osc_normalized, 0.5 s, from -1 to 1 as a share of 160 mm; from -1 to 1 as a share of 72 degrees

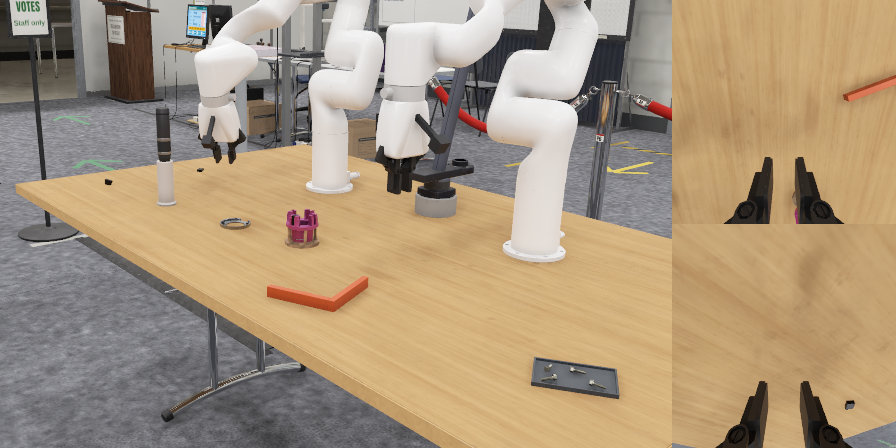R 273 -514 90, -24 -17 -96, 61 -80 -1, 30. L 345 214 174, 0 -1 -100, 100 0 0, 20. Camera 1348 1200 510, -62 -73 -29, -76 65 2

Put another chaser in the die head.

[-0.207, -0.684, -0.037, 0.081, -0.101, 0.025, 0.32, 0.000, 0.000, 0.000, 0.000, 0.000, 0.000, 0.54]
